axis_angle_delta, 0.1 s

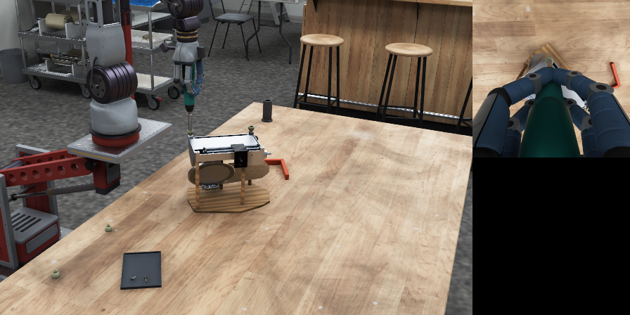R 619 -69 334, 2 2 -100, 0 100 2, 0, tips 21 -5 144, 18 7 146, -18 4 145, -18 -7 145. Base. Camera 1390 -1491 825, -36 84 -40, 91 41 2

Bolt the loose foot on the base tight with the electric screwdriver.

position: 0.0 0.0 -0.4; rotation: 0.92 -0.25 -0.30 0.1; thumb: -0.2 1.7 -1.0; index: 0.0 -3.3 -2.2; middle: 0.0 -3.0 -2.1; ring: 0.0 3.3 -2.2
base: 0.0 0.0 0.0
